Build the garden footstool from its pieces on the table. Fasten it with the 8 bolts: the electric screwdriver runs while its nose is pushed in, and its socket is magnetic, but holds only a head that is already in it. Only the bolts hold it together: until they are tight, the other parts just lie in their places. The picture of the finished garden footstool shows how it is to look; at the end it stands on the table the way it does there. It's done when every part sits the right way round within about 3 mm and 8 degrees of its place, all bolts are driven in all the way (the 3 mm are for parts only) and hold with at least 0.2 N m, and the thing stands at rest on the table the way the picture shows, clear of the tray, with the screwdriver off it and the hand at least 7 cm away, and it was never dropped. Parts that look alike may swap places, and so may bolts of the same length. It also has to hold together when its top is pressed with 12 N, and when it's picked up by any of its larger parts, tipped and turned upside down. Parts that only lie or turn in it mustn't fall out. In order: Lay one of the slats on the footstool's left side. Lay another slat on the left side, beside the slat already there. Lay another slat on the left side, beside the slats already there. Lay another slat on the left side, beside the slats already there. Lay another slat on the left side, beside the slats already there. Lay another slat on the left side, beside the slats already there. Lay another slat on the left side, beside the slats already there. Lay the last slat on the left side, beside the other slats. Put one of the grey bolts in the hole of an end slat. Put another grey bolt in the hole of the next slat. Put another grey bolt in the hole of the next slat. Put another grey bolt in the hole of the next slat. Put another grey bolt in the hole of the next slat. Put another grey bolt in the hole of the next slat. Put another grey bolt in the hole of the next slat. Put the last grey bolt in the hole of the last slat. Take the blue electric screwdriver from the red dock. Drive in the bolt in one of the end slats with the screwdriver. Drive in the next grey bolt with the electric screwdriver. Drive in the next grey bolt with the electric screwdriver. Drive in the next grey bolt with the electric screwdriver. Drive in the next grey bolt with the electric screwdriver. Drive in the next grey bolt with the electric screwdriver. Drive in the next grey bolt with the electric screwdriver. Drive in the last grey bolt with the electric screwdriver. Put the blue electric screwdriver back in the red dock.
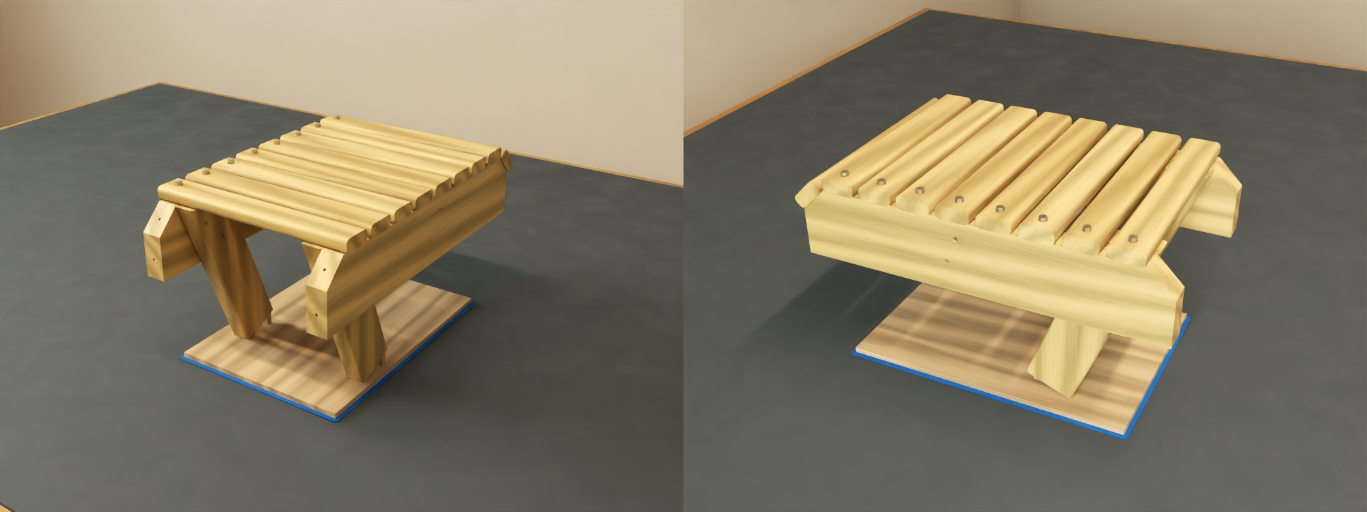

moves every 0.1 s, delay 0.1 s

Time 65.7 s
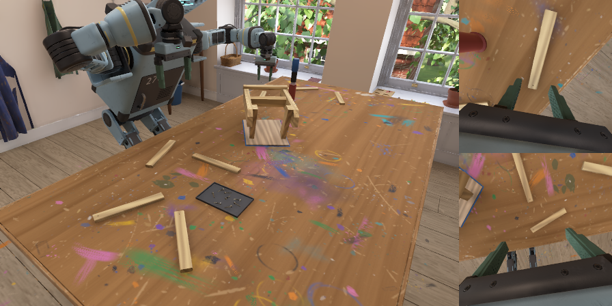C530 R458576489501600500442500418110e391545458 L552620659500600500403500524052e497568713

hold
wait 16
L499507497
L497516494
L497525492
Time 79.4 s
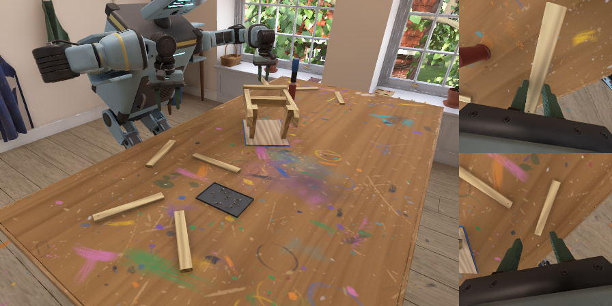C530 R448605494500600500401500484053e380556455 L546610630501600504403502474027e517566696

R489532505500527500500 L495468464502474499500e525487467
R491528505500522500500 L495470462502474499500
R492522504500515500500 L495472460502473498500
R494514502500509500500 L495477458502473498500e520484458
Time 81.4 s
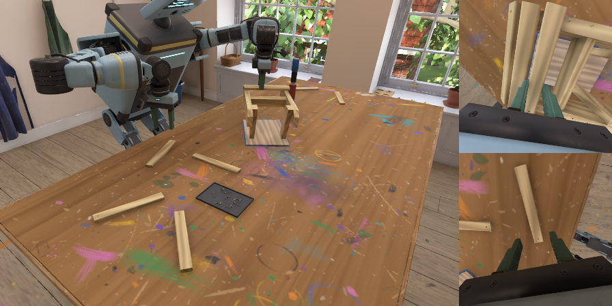C530 R442620496500600500403500526053e377561455 L536599558500599515502515401027e534549627

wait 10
L499502500
L498504501
L499504501
L500503501
L500503500
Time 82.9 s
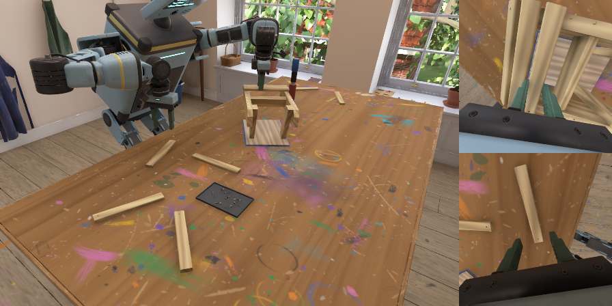C530 R442620496500600500403500526053e377561455 L536600558500599515502515401027e535549627

L500504500
L500500500
hold
hold
hold
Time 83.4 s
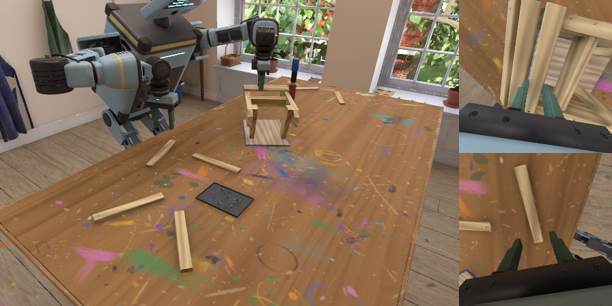C530 R442620496500600500403500526053e377561455 L536600558500599515502515401027e535549627

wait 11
L500500500500500500515
L500500500500500500511
hold
hold
L500499500
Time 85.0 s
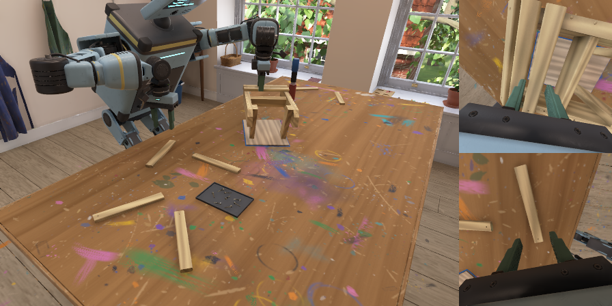C530 R442620496500600500403500526053e377561455 L536600558500599515502515401038e535549627

L500496500
L500491500
L500485500
L500480499
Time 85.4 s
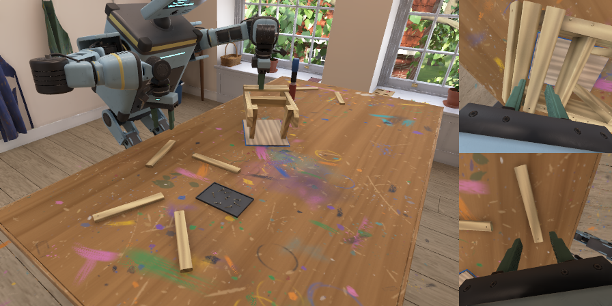C530 R442620496500600500403500526053e377561455 L536597558500599515502515401038e534548627

L499477498
L499482498
L500492499
hold
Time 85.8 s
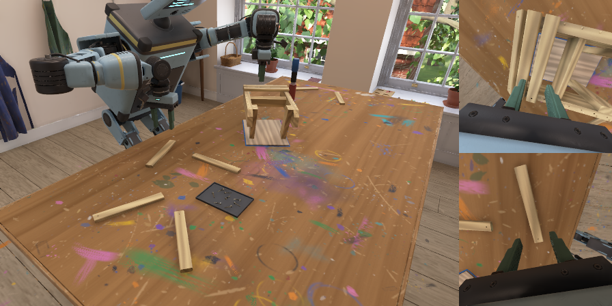C530 R442620496500600500403500526053e377561455 L536589558500599515502515401038e533545626

L500500500
hold
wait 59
R500508498
R499517495
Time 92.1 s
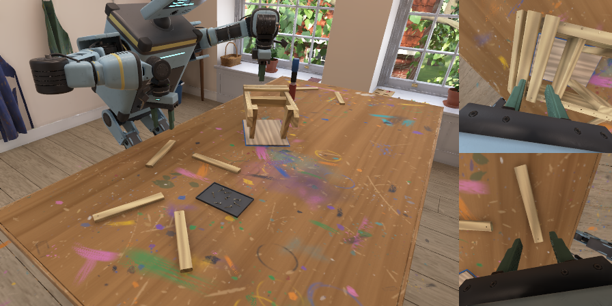C530 R442621496500600500403500526053e377562455 L536589558500599515502515401038e533545626

R499526493
R499530493
R498529495
R498524496
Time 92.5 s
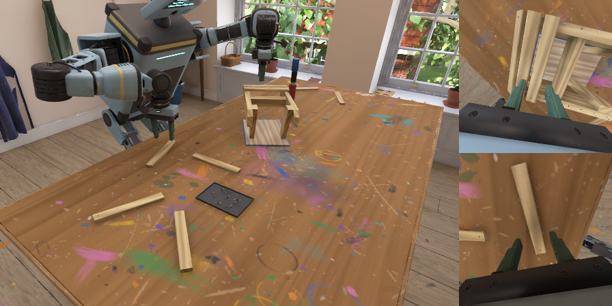C530 R442633493500600500403500526053e376567455 L536589558500599515502515401038e533545626

R499518496
R500513497
R500509499
R500506501
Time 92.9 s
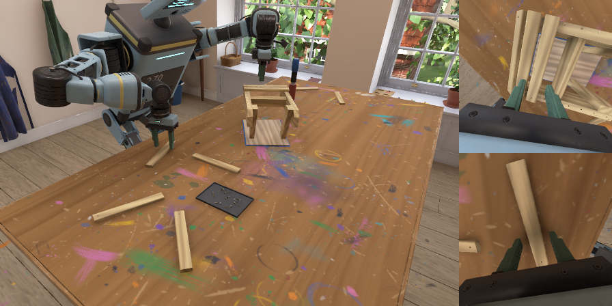C530 R441640492500600500403500526053e375570455 L536589558500599515502515401038e533545626

R500504500
R500503500
hold
R500501500
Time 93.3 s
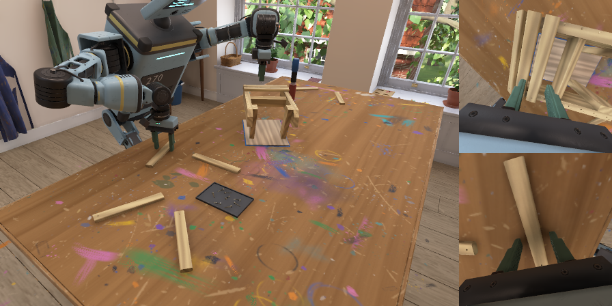C530 R442641492500600500403500526053e375570455 L536589558500599515502515401038e533545626

R500500500500500500460
R500500500500500500460e501496500
R500500500500500500460
R500500500500500500466
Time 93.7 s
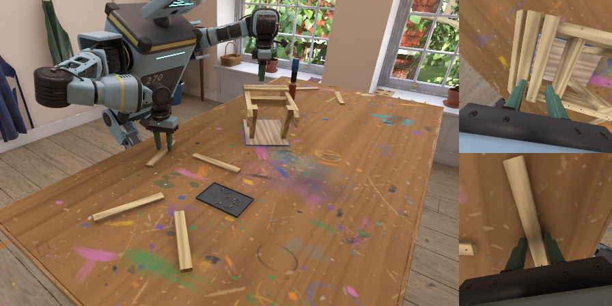C530 R442641492500600500403500526028e376569455 L536589558500599515502515401038e533544626

hold
hold
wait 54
R501498501
R503492504
